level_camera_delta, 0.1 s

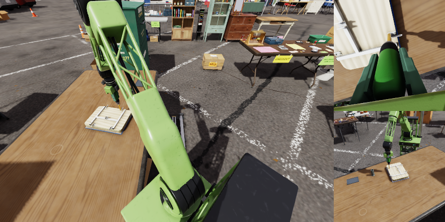R -391 625 758, 0 100 -1, 20 1 98, 33. Base. Camera 790, 0 71 71, 100 0 0

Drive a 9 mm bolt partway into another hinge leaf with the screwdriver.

R500502500500500501468
